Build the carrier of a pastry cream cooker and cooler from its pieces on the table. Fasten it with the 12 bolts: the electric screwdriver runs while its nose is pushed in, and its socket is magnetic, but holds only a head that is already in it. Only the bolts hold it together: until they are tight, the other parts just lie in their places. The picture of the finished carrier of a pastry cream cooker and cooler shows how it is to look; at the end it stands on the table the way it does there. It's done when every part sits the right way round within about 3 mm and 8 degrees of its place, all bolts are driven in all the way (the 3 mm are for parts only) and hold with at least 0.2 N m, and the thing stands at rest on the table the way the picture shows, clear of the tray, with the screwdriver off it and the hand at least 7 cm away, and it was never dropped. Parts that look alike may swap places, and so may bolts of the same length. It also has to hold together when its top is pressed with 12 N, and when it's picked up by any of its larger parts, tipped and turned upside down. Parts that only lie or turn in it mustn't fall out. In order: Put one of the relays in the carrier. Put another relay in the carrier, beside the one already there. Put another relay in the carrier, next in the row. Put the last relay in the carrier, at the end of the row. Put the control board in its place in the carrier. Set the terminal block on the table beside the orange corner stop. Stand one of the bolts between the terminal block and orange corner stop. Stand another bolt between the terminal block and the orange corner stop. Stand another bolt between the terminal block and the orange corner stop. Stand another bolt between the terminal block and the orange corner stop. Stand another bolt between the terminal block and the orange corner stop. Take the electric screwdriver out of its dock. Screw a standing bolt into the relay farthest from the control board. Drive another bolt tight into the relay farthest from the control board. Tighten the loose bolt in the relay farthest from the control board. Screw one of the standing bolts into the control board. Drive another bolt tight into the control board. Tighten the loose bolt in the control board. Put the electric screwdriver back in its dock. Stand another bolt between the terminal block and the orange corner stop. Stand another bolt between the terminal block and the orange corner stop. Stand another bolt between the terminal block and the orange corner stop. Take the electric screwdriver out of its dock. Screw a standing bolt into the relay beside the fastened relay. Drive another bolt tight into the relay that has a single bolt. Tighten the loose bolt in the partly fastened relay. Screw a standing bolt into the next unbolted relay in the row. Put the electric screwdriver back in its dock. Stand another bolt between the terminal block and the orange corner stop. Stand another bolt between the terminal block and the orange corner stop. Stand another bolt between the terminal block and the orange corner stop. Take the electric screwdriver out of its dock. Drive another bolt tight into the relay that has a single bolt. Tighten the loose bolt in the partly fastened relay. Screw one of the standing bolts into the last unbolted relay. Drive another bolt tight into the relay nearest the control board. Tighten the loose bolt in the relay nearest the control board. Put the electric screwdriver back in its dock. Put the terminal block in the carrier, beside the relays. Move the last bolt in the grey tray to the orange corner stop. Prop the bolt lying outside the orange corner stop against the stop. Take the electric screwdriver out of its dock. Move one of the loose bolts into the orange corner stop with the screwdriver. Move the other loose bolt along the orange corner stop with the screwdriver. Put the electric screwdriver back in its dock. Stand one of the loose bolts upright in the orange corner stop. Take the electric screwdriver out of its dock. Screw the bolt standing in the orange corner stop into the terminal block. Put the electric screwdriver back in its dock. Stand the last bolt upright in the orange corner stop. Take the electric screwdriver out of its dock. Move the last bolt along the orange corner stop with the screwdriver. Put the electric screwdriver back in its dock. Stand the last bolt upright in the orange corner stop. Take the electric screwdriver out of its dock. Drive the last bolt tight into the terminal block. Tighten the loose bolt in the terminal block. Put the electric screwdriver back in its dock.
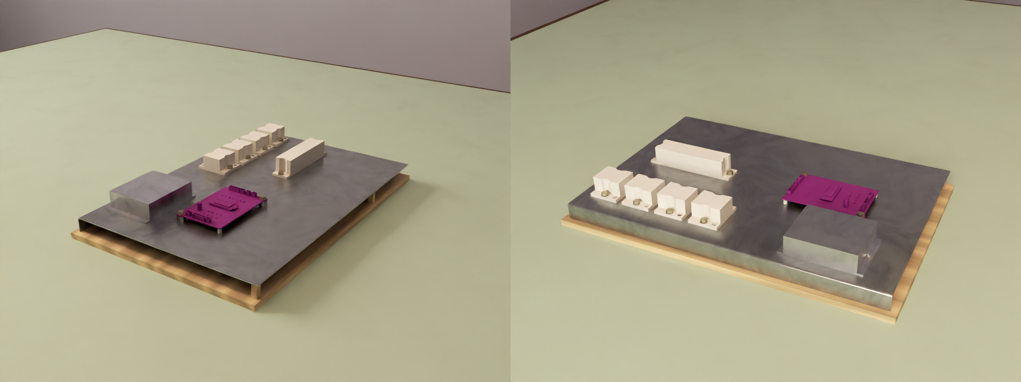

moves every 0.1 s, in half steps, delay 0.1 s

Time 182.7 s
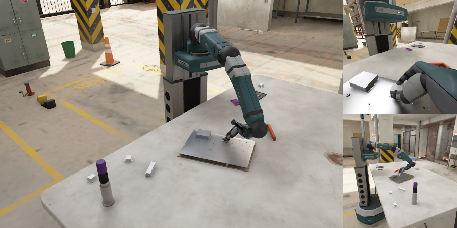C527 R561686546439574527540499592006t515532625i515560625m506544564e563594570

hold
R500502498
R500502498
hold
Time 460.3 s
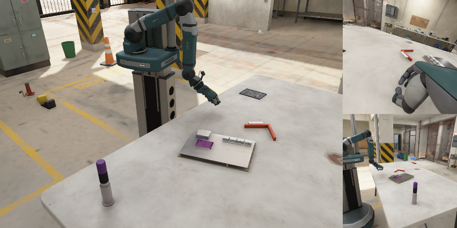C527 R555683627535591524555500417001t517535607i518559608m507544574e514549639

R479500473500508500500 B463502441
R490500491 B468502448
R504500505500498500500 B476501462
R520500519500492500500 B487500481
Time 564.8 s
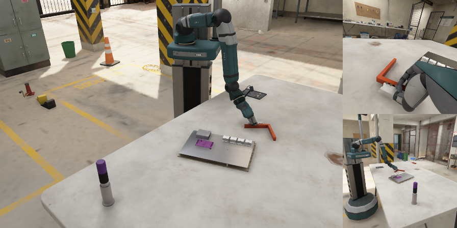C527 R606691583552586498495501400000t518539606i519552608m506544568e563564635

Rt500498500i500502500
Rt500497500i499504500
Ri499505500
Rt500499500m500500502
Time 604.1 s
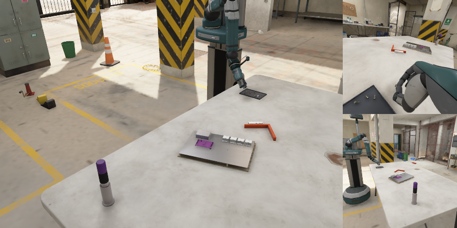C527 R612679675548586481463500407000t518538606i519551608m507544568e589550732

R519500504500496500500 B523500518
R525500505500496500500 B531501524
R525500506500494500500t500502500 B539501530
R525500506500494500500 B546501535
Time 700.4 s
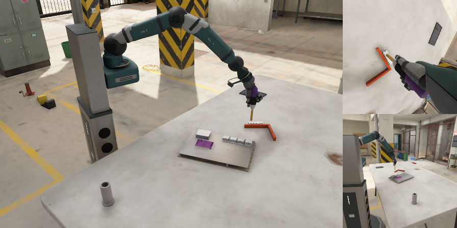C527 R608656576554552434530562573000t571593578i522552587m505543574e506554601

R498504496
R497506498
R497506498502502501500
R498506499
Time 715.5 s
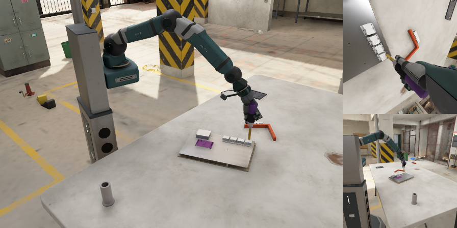C527 R592655528533553422548562562000t571593578i522551587m505543574e500554580

hold
hold
hold
hold
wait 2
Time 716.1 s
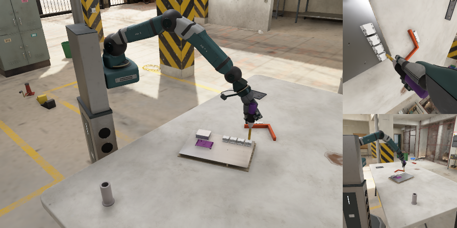C527 R592655528533553422548562562000t571593578i522551587m505543574e500554580

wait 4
R501500503
hold
R501500503
R500500500
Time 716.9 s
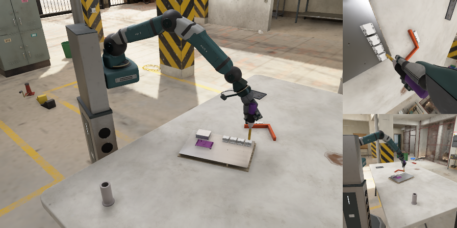C527 R592655528533553422548562562000t571593578i522551587m505543574e500554580

R499502502
R501502503
hold
R501500503
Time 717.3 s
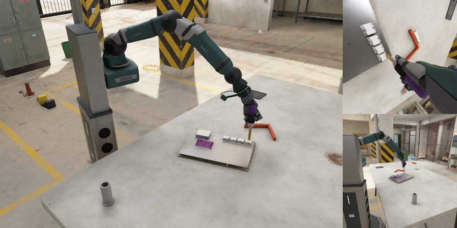C527 R592656528533553422548562562000t571593578i522551587m505543574e500555580

hold
R501502503
hold
R499502502
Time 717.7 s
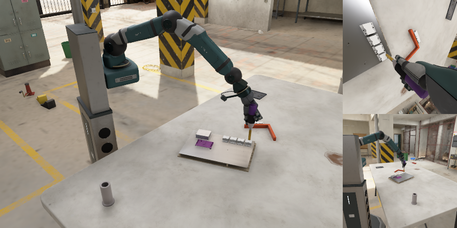C527 R592656528533553422548562562000t571593578i522551587m505543573e500555580

hold
hold
hold
hold
hold
hold
hold
R501498503
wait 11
R501500503
hold
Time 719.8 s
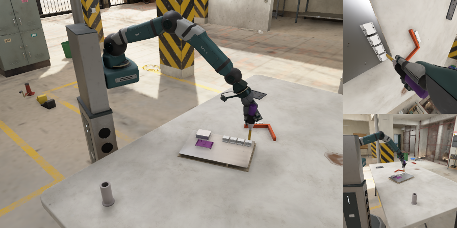C527 R592656528533553422548562562000t571593578i522551587m505543573e500555580

hold
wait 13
R501500503
R501502503
hold
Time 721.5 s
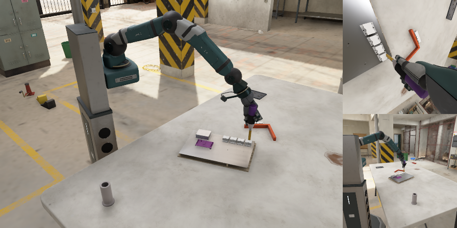C527 R592657528533553422548562562000t571593578i522551587m505543573e500555580

R501500503
R501500503
R501502503
hold
R499502502
hold
R500504500501502498500i500497495
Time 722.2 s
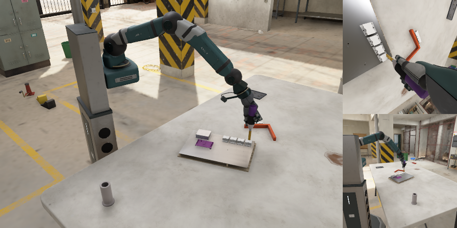C527 R592657528533553422548562562000t571593578i522551586m505543573e501556580

hold
hold
R500502500500500500500i500497494
Rm500501493
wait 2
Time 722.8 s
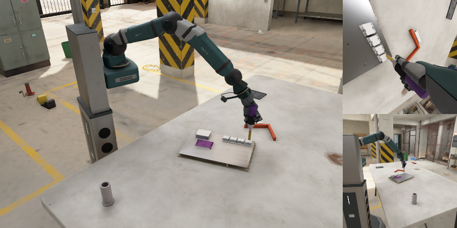C527 R592657528532553422549562562000t571593578i522550586m505542573e501556580

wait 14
R498504499
R498508499
R498510499
hold
R498508496
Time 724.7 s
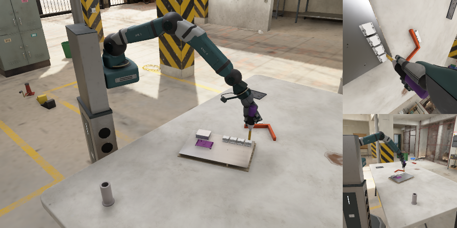C527 R592658528532553422549561562000t571593578i522550586m505542573e501557580

Rm500501493
R499508497
R499508497
hold
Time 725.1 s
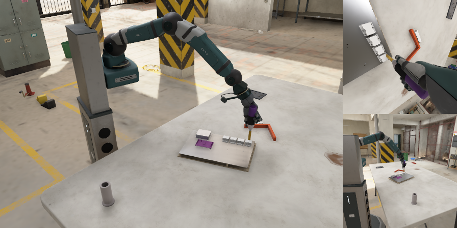C527 R593658528532553422549561562000t571593578i522550586m505542573e501557580

R498508496
hold
hold
hold
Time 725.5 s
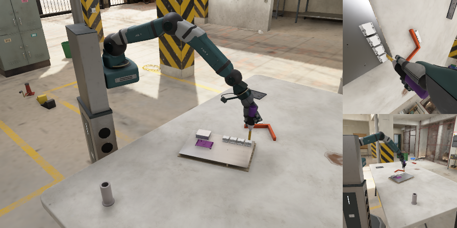C527 R592658528532553422549561562000t571593578i522550586m505542573e501557580

hold
hold
hold
hold
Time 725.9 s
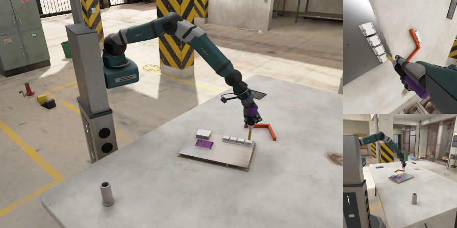C527 R592658528532553422549561562000t571593578i522550586m505542573e501557580

hold
hold
R498502499
R498500499
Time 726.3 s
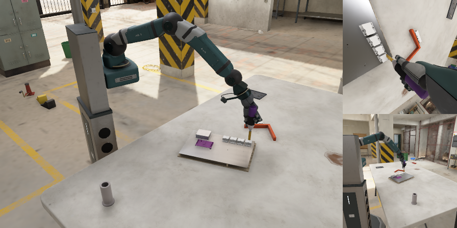C527 R592658528532553422549561562000t571593578i522550586m505542573e501557580

R498500499
R498500499
R498500499
hold
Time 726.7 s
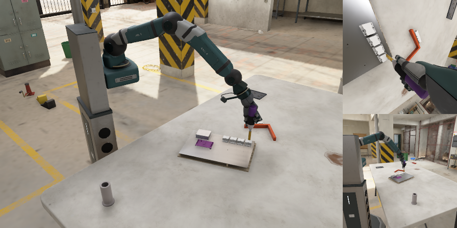C527 R592658528532553422549562562000t571593578i522550586m505542573e501556580

hold
hold
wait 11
R499500502
R502500504
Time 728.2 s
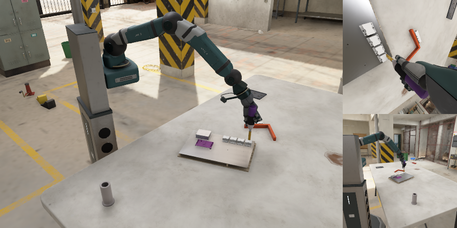C527 R592658528532553422549561562000t571593578i522550586m505542573e501556580

R502496504500498500500
R502486504
R502476504
R501470506
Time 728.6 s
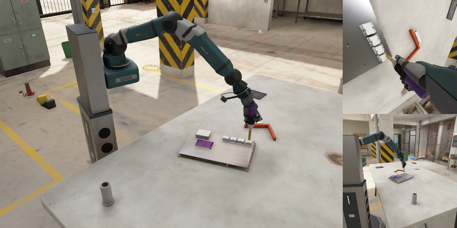C527 R593656528533553422548562562000t571593578i522550586m505542573e500555580

R501474506502500501500
R503480502
R502486501
R499492502
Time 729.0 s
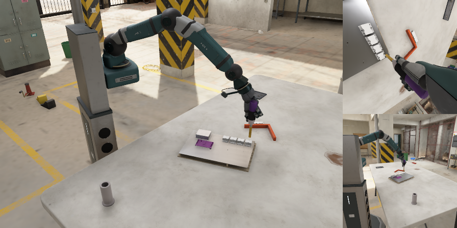C527 R593652528533553422548562562000t571593578i522550586m505542573e499552581

hold
hold
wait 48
R501498503
R512496519502496501500
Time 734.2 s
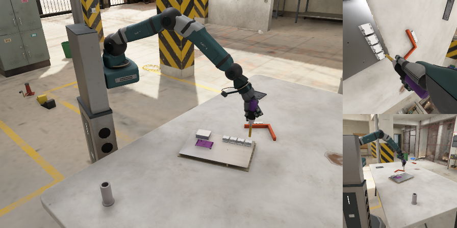C527 R593651528533553422548562562000t571593578i522550586m505542573e499552581

R525496539502494501500
R540498558501490498500
R550498571501488498500
R554496576500486500500
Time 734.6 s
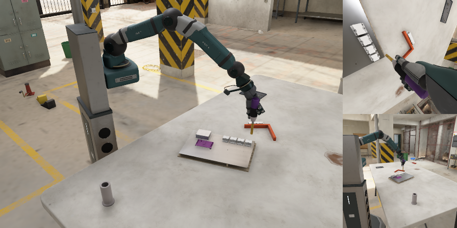C527 R598651535536553423546562564000t571593578i522550586m505542573e501553584

R554498580502486501500
R554500583503488499500
R554500583501488498500
R551500581500486500500
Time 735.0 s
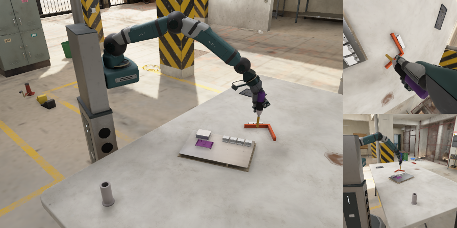C527 R610651552544553427539561569000t571593578i522550586m505542573e506558591

R549500580500486500500
R544500577501488498500
R539502569503490499500
R526510549
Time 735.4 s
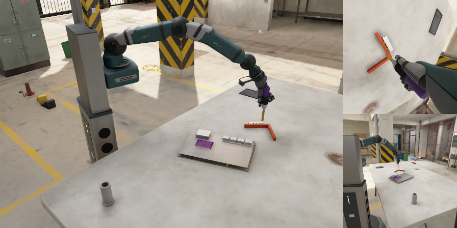C527 R621652568551553432533561572000t571593578i522550586m505542573e509566598

R515516528500496500500
R508512514
hold
hold
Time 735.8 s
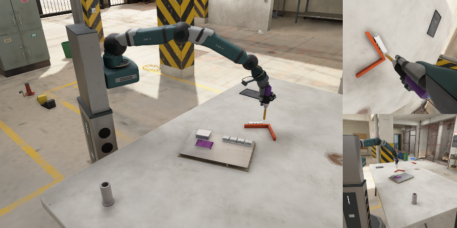C527 R625655575553553434531561573000t571593578i522550586m505542573e511572601

R498498503
hold
hold
R501498503502500501500
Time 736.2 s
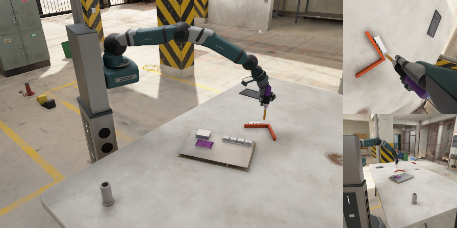C527 R625655575553553434531561573000t571593578i522550586m505542573e511572601

hold
R498498503
hold
hold
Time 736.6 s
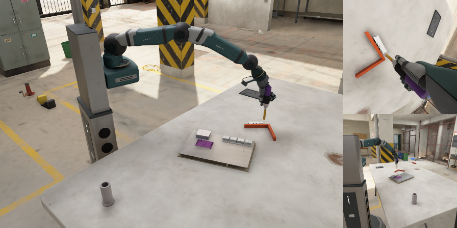C527 R625655575553553434531561573000t571593578i522550586m505542573e511572601

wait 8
R497500501
R494504499
R492508497
R491510499
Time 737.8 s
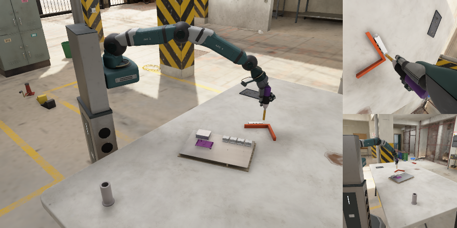C527 R624655574553553434531561573000t571593578i522550586m505542573e511571601

R491510499
R493508500
R494508501502500501500
R496506502
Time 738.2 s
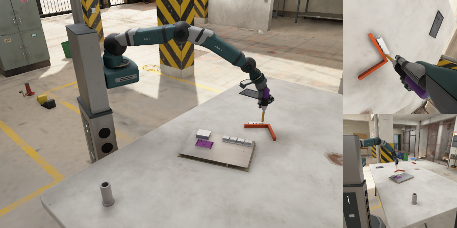C527 R623658574553553433531561573000t571593578i522550586m505542573e511571600

R499504502
R499504502
hold
R499500502
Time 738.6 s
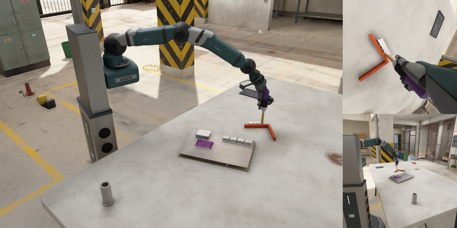C527 R622659574552553433531561573000t571593578i522550586m505542573e511572600

R499500502
hold
hold
hold
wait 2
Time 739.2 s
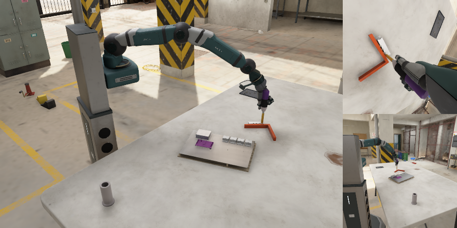C527 R622659574552553433531561573000t571593578i522550586m505542573e511572600

hold
hold
hold
hold
hold
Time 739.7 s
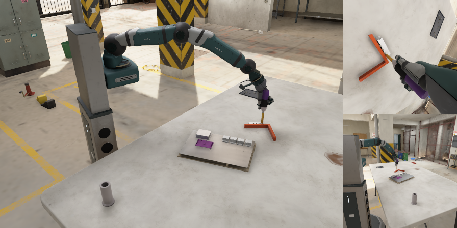C527 R622659574552553433531561573000t571593578i522550586m505542573e511572600

hold
R497500501
R494500501
R496500500
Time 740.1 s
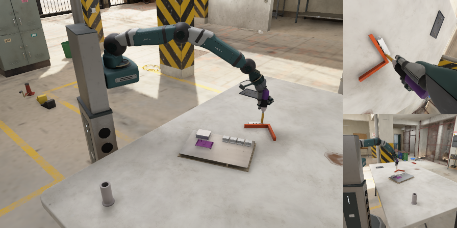C527 R622659574552553433531561573000t571593578i522550586m505542573e511571600

R498500499501500498500
R504500498
R508502498
R508502498
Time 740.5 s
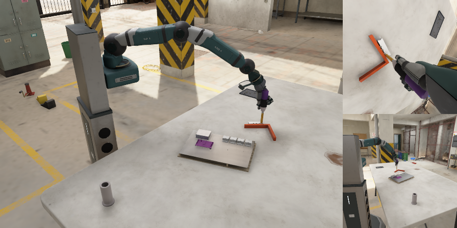C527 R622659574552553433531561573000t571593578i522550586m505542573e511572600

R504502498500500500500
R497500498
R492500497
R492500497
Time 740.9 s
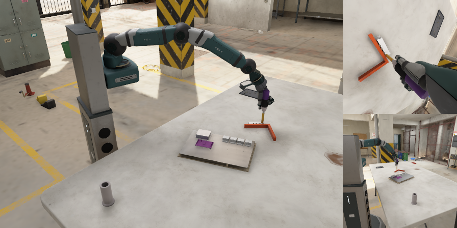C527 R623659574552553433531561573000t571593578i522550586m505542573e511572600

hold
R505498496
R508496498
R507496500
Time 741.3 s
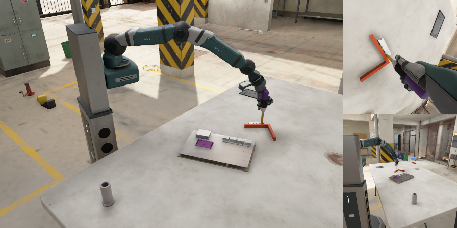C527 R622660573552553433532561573000t571593578i522550586m505542573e511571600

hold
R496500502
R492498502
R492498502
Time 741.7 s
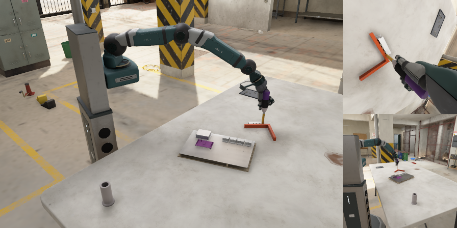C527 R622660573552553433532561573000t571593578i522550586m505542573e511572600

hold
R502498501
R506498501
R506498501
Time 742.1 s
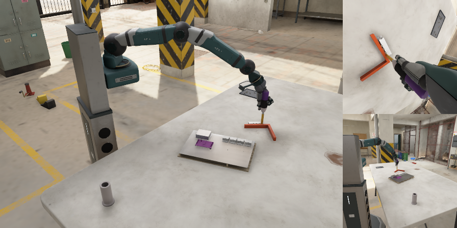C527 R622660572552553433532561573000t571593578i522550586m505542573e511572600

R503496502
R497498501
R492498502
hold
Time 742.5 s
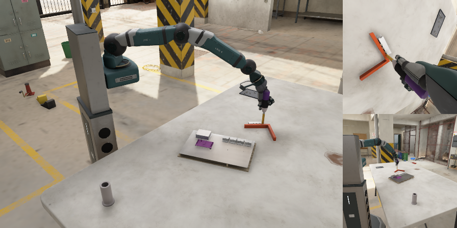C527 R622659572552553433532561573000t571593578i522550586m505542573e511571599

R501498503
hold
R502498501502502501500
R500498500
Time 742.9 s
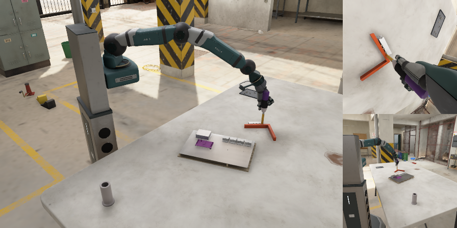C527 R622660572552553433532561573000t571593578i522550586m505542573e511572599

hold
hold
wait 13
R498494503
R498492503
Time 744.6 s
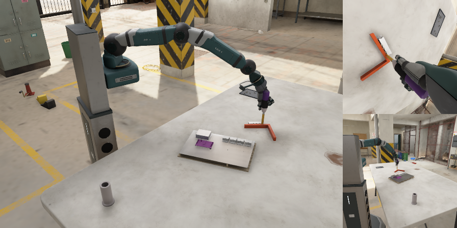C527 R622660572552553433532561573000t571593578i522550586m505542573e511572599

R499488502
R501486503
R500486504
R501484510500498500500
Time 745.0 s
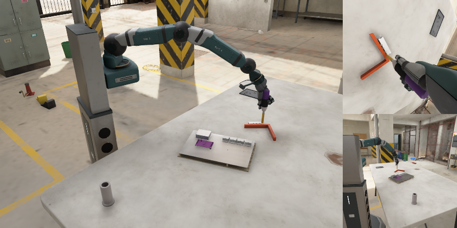C527 R622657572552553433532561573000t571593578i522550586m505542573e511570600

R512482515
R519484519502498501500
R515492514
R506498506
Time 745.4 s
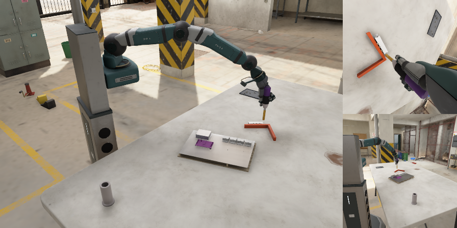C527 R625654575553553434531561573000t571593578i522550586m505542573e511572601

hold
R499500502
hold
hold
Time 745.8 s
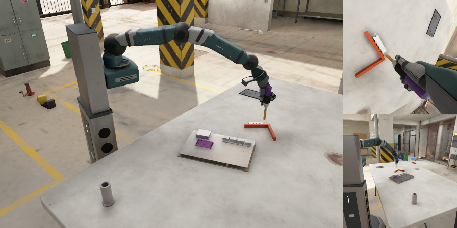C527 R625655575553553434531561573000t571593578i522550586m505542573e511572601

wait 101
R498496503
R498486503
R496474502
R485476502
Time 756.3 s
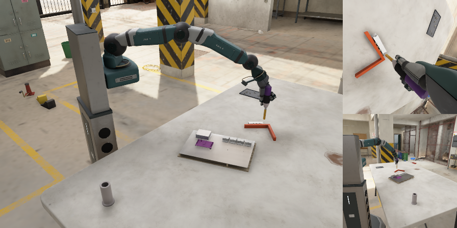C527 R625654575553553434531561573000t571593578i522550586m505542573e511571601

R467488503
R449504506
R436518508
R449526506
